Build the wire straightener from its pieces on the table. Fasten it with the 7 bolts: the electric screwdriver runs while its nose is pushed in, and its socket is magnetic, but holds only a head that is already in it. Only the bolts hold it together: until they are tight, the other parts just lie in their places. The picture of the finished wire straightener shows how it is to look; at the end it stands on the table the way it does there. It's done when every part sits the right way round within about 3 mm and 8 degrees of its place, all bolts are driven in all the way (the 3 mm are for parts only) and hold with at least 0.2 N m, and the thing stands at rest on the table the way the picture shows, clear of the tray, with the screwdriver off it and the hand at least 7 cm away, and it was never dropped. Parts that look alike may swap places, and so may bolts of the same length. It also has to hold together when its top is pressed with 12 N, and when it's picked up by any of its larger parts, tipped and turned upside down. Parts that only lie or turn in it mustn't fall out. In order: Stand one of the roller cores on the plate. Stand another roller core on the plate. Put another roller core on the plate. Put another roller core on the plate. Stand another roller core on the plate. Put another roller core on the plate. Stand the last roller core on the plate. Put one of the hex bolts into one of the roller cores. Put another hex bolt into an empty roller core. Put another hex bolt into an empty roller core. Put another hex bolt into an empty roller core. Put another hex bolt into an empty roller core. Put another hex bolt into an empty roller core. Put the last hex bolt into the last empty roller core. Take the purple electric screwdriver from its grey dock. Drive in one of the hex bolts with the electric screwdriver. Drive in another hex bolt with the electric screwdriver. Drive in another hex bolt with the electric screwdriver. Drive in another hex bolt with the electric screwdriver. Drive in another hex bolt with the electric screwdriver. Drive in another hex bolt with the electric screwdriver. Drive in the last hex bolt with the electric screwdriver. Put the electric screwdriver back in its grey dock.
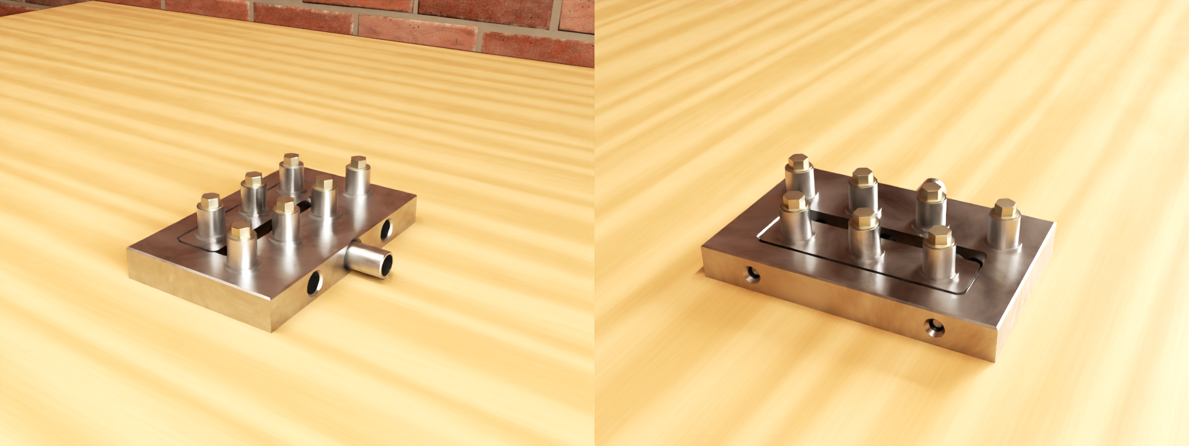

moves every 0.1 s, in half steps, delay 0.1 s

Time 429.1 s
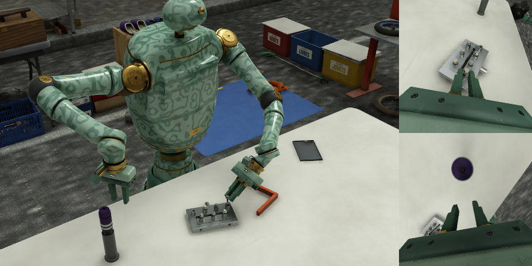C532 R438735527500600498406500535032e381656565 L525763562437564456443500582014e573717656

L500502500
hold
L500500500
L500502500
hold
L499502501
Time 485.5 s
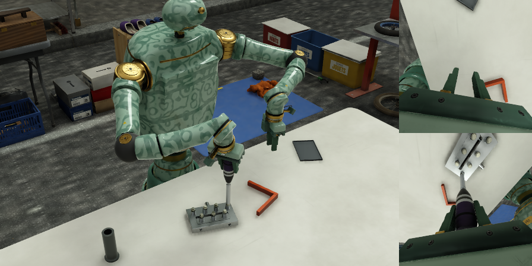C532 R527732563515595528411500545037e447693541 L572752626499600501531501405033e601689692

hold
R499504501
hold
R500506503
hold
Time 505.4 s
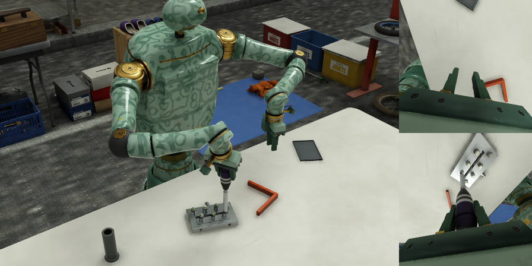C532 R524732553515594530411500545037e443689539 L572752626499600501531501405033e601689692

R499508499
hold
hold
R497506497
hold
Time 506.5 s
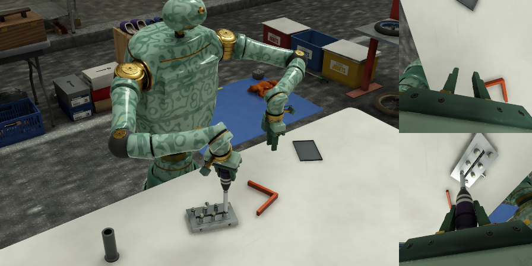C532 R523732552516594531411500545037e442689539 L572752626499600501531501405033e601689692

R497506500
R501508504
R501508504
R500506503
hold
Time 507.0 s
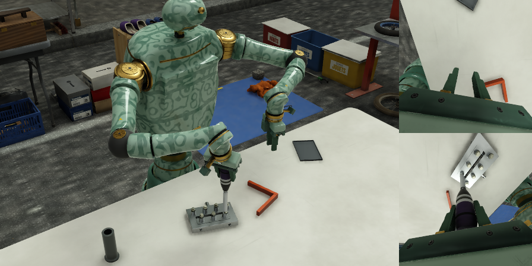C532 R524732553515594529411500545037e443689539 L572752626499600501531501405033e601689692

hold
hold
hold
hold
hold
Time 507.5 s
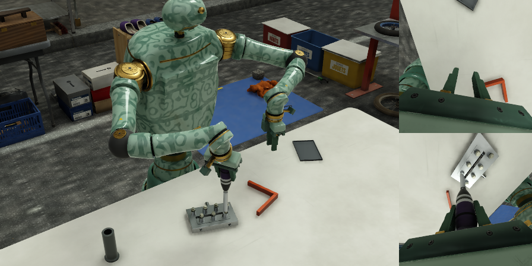C532 R524732553515594529411500545037e443689539 L572752626499600501531501405033e601689692

R499508501
hold
hold
hold
hold
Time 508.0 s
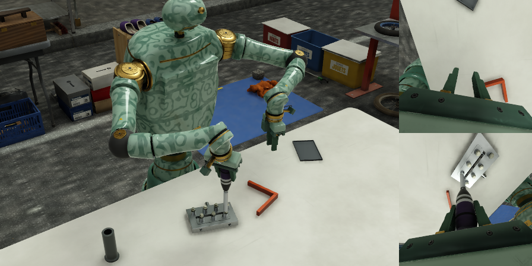C532 R524733553515594529411500545037e443689539 L572752626499600501531501405033e601689692

hold
hold
hold
R494504500
R494502500
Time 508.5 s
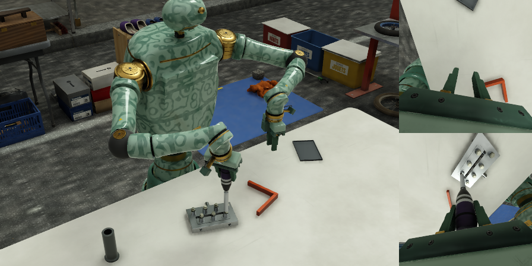C532 R524732553516594529411501545037e443689539 L572752626499600501531501405033e601689692

R496500501
R497500503
R499500504
R500498503
hold
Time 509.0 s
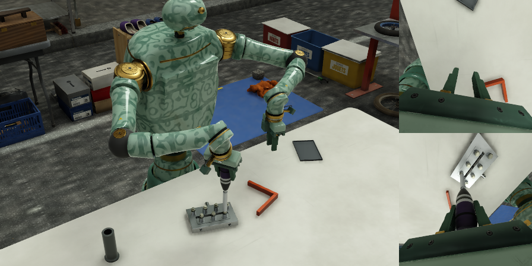C532 R524732553514595529411500545037e443688539 L572752626499600501531501405033e601689692

R499502501
R499504501
R500506500
R500506500
R500508500
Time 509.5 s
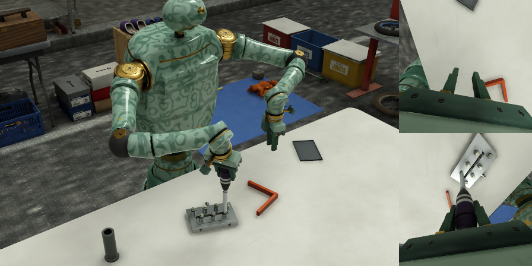C532 R524732553514595529411500545037e443689539 L572752626499600501531501405033e601689692

hold
hold
hold
hold
hold
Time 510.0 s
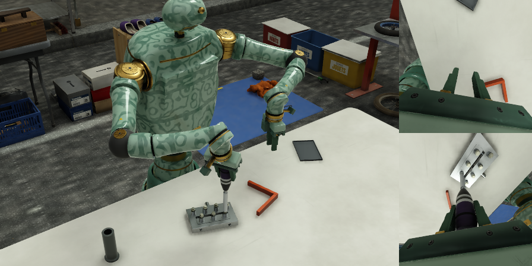C532 R524733553514595529411499545037e443689539 L572752626499600501531501405033e601689692

R499502501
R499506499
R499508499
hold
R500508500
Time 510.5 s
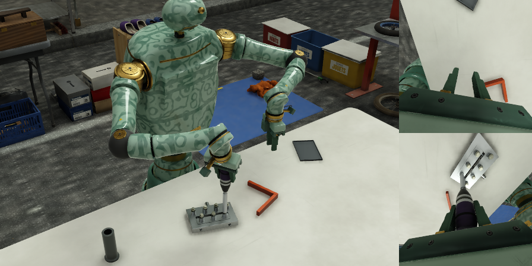C532 R523734553514594530411499545037e443689539 L572752626499600501531501405033e601689692

hold
R499508501
hold
R499508499
R499508499
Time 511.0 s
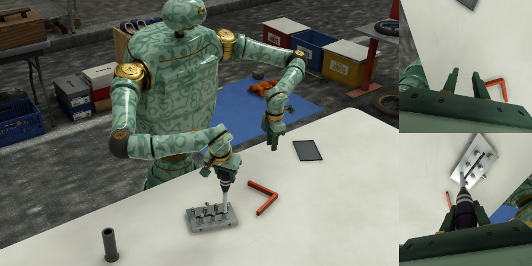C532 R523734553514594530411499545037e443690540 L572752626499600501531501405033e601689692

R500508500
R499508501
R499508501
R500508500
R500508500
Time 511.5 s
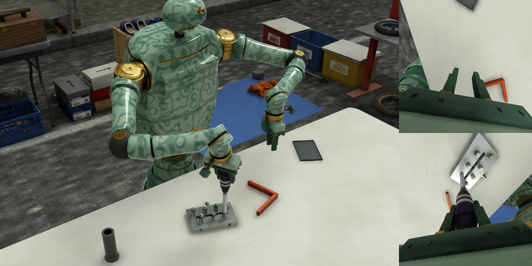C532 R523735553514594530411499545037e443690540 L572752626499600501531501405033e601689692

R500508500
hold
R497510500
hold
R500508500
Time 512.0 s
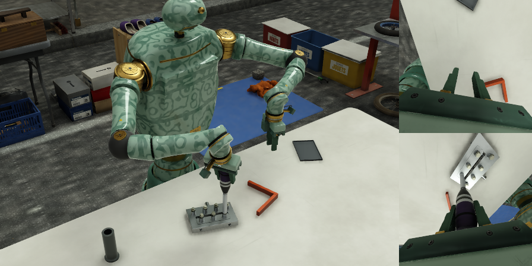C532 R523735553515594530411500545037e443690540 L572752626499600501531501405033e601689692

R500508500
R500508500
hold
R500508500
R500510500
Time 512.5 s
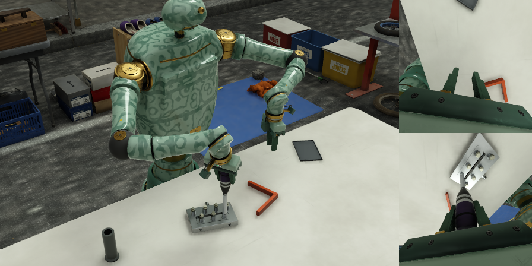C532 R523735553514594530411499545037e443690540 L572752626499600501531501405033e601689692

hold
hold
hold
hold
hold
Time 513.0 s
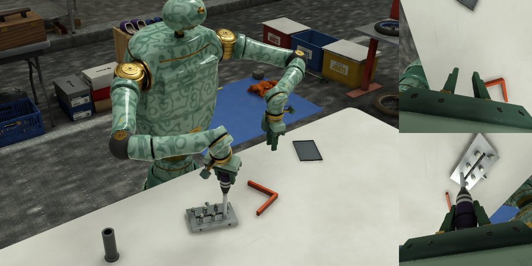C532 R523736553514594530411499545037e443690540 L572752626499600501531501405033e601689692

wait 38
R500506500
R500500500
R500492500
R500484500
R492472509
R479458524
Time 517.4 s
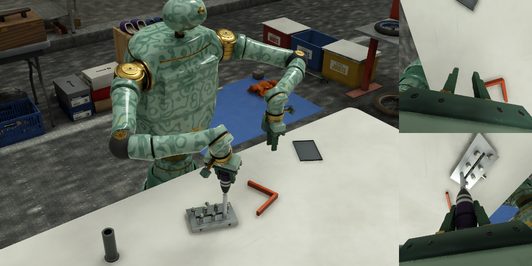C532 R523733553514594530411499545037e442689539 L573752626499600501531501405033e601689692

R468470539
R466490545
R474502530
R486506512
R496504504
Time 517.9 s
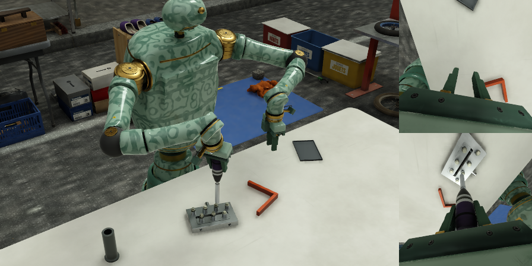C532 R516730561514594529411500545037e436687539 L572752626499600501531501405033e601689692

R499500501
hold
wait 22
R499500501
R499502501
R499504501
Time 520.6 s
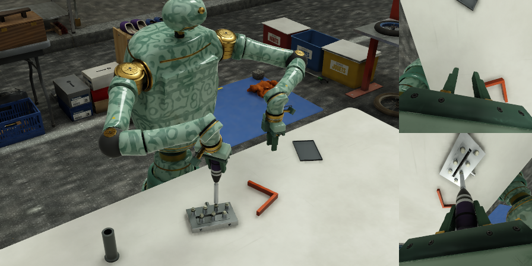C532 R516730561514594530411500545037e436688539 L572752626499600501531501405033e601689692

R500504500
R500504500
R499504499
R497504500
R499502501
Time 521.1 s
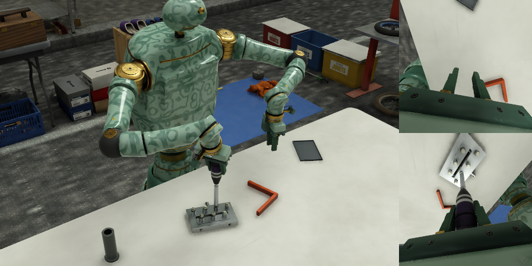C532 R516732561514594530411500545037e436689539 L572752626499600501531501405033e601689692

R499500501
R500500500
R500500500
R499500501
hold
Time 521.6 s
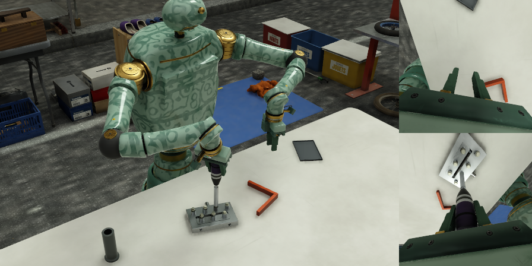C532 R516733561514594530411500545037e436689539 L572752626499600501531501405033e601689692

hold
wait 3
R499504501
R499506499
R499506499
R499506499
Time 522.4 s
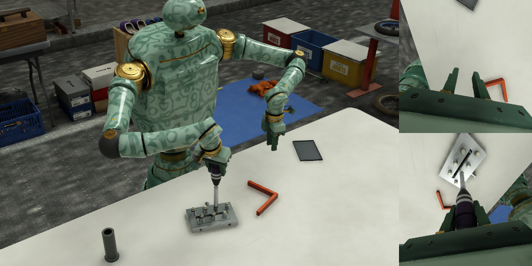C532 R516733561515594530411500545037e435689539 L572752626499600501531501405033e601689692

R500508500
R500508500
hold
R499508499
hold
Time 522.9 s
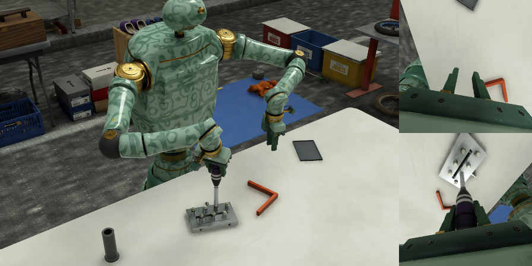C532 R516734561514594530411500545037e435690539 L572752626499600501531501405033e601689692

R497508500
hold
R500508500
R500508500
hold
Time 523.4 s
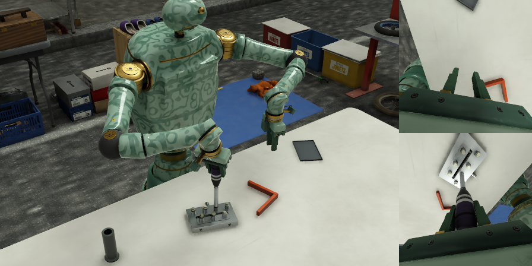C532 R516735561514594530411500545037e435690539 L572752626499600501531501405033e601689692

R497508500
hold
R499508499
R500508500
R500508500
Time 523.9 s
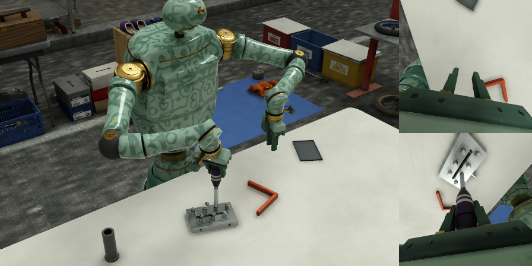C532 R516735561515594530411500545037e435690539 L572752626499600501531501405033e601689692

hold
R497508500
R497510500
hold
R500508500
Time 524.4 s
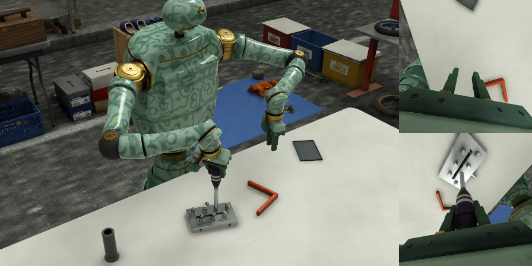C532 R516735561515594530411500545037e435690540 L572752626499600501531501405033e601689692

hold
R499508499
hold
R500510500
hold
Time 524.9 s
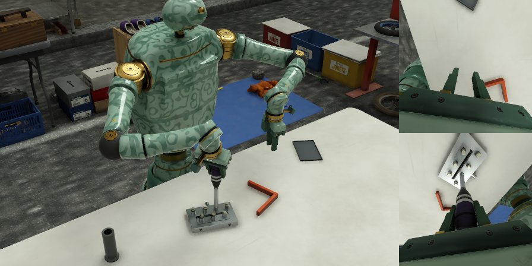C532 R516736561514594530411500545037e435690540 L572752626499600501531501405033e601689692

hold
hold
hold
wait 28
R497506500
R497500500
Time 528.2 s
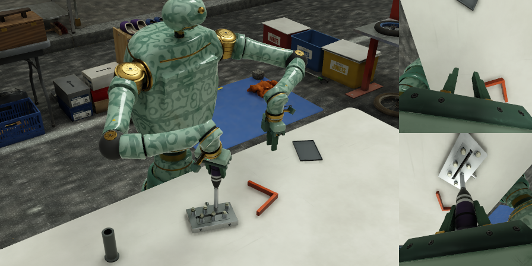C532 R516736561514594530411500545037e435690540 L572752626499600501531501405033e601689692

R497492500
R497484500
R497474489
R492458473
R491466461
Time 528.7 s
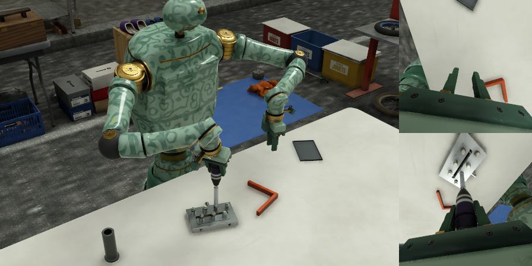C532 R515730558514594529411500545037e435687539 L572752626499600501531501405033e601689692

R491488452
R494502461
R498506482
R499504496
hold
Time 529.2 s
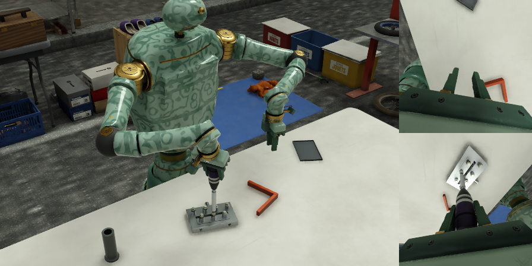C532 R514730550514594530411499545037e434687539 L572752626499600501531501405033e601689692

hold
hold
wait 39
R497500500
R496504499
R497506500
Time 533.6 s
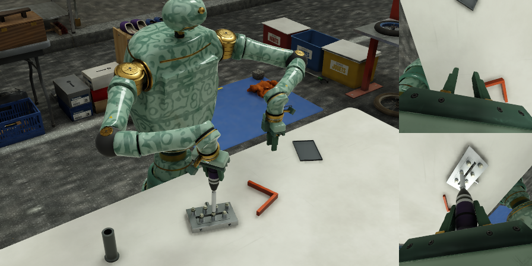C532 R513730550514594529411500545037e433687539 L572752626499600501531501405033e601689692

R499504501
R497504503
R496502501
R494504500
R497506500
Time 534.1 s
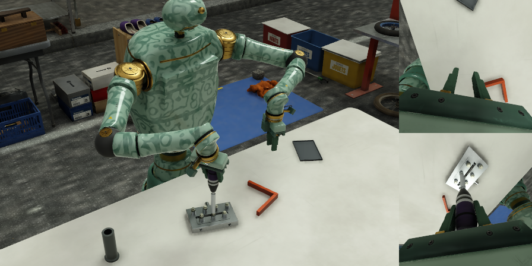C532 R513732550515594530411500545037e432688539 L572752626499600501531501405033e601689692

R499506499
hold
R499506499
R499508499
hold
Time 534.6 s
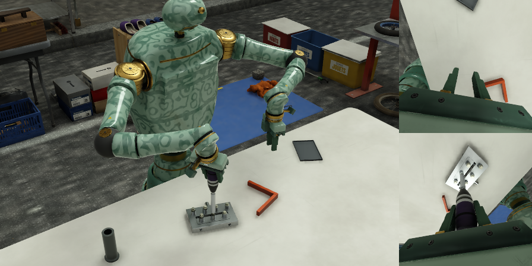C532 R513732550515594530411500545037e432688539 L572752626499600501531501405033e601689692

hold
hold
hold
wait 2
R497502500
R497500500
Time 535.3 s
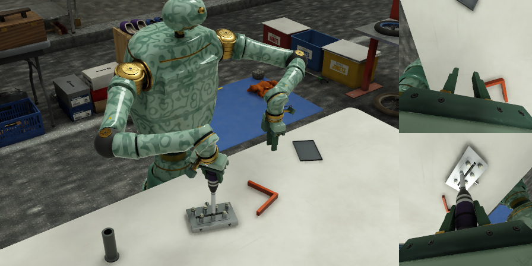C532 R513732551515594530411500545037e432688539 L572752626499600501531501405033e601689692

R497498500
hold
R499500499
hold
hold
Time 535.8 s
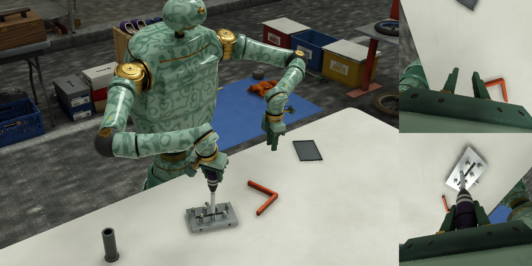C532 R513732551515594530411500545037e432688539 L572752626499600501531501405033e601689692

R500504500
R497506500
hold
R499506499
hold
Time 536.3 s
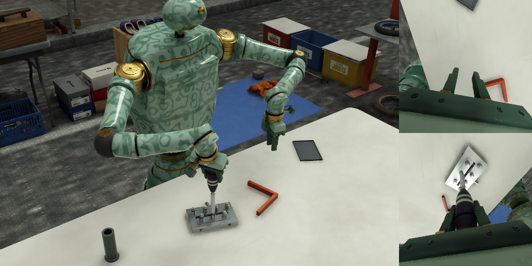C532 R513732551515594531411500545037e432688539 L572752626499600501531501405033e601689692

hold
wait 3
R499504496
R500506494
R501506493
hold
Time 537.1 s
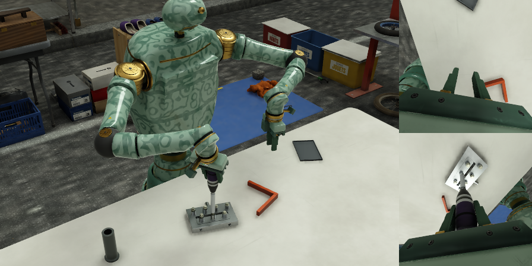C532 R513732550514594531411499545037e433688539 L572752626499600501531501405033e601689692

R499506499
R497506503
R494506506
hold
hold
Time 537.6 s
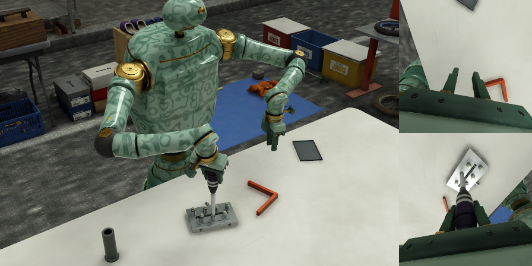C532 R513732550515595528411501545037e432688539 L572752626499600501531501405033e601689691

hold
hold
R500504506
R502504510
R502506513
R502506510
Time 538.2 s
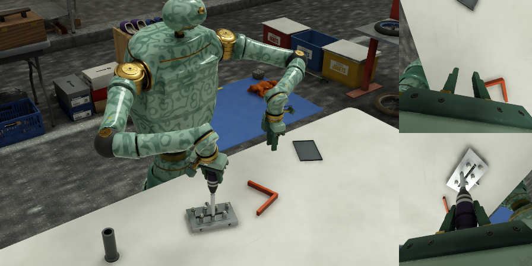C532 R513733551514595528411500545037e433688539 L572752626499600501531501405033e601689692

R500504503
R500504497
R499504496
R496500499
hold
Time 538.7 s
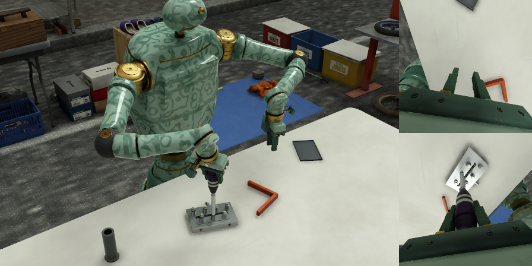C532 R513733550515594529411500545037e432688539 L572752626499600501531501405033e601689692

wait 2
R499502501
R497506500
R497508500
hold
R499508499
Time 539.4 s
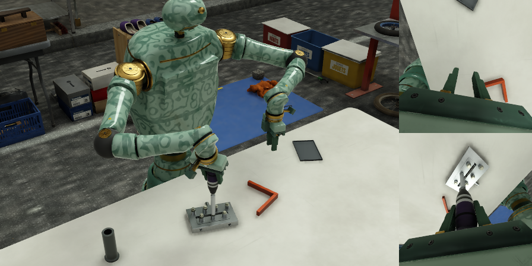C532 R513733550515594530411501545037e432689539 L572752626499600501531501405033e601689692

hold
R497508500
hold
R497508500
hold
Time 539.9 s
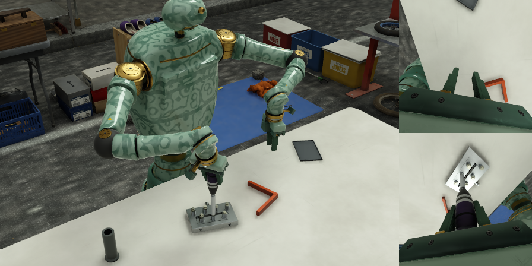C532 R513734550516594530411501545037e432689539 L572752626499600501531501405033e601689692

R497508500
R497508500
R497508500
R497510500
hold
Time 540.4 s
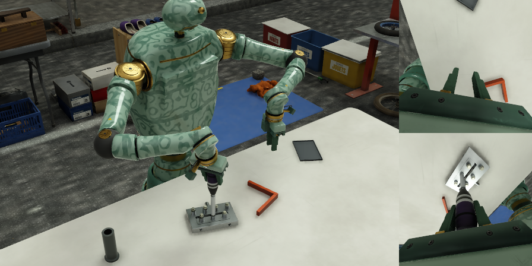C532 R513735550516594530411501545037e432689540 L572752626499600501531501405033e601689692

hold
hold
R497508500
R497510500
hold
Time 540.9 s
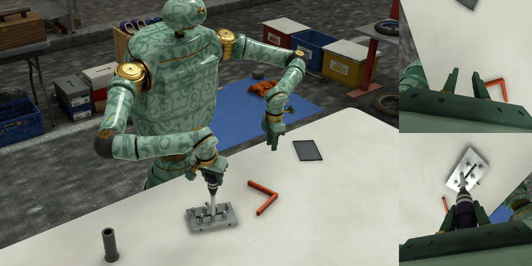C532 R513735550515594530411501545037e432690540 L572752626499600501531501405033e601689692

hold
hold
R497508500
R497510500
hold
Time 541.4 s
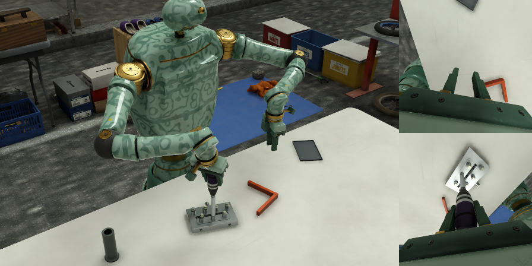C532 R513735550515594530411500545037e432690540 L572752626499600501531501405033e601689692

hold
hold
R497510500
hold
hold
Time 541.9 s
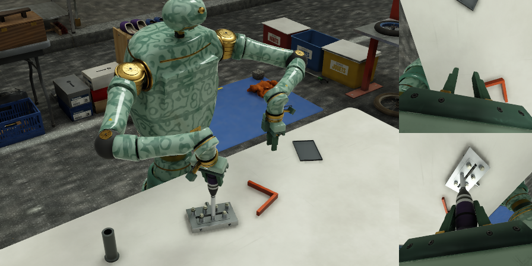C532 R513736550515594530411500545037e432690540 L572752626499600501531501405033e601689692

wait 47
R496506499
R496500499
R496492499
R496482501
R489472509
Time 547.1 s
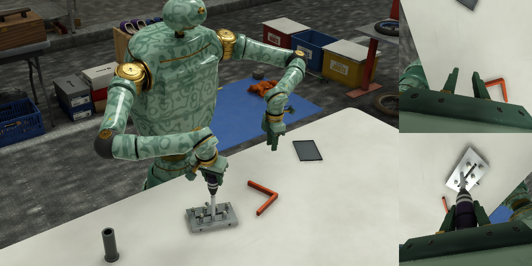C532 R513734550516594530411501545037e432689539 L573752626499600501531501405033e601689692

R479460522
R471468533
R467486540 L499500501
R477500530
R490504513
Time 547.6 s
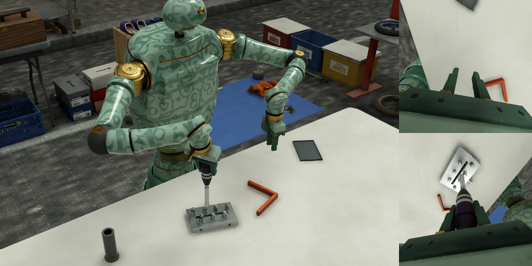C532 R506729558514595529411500545037e425686540 L572752626499600501531501405033e601689692

R499502504
hold
hold
hold
hold
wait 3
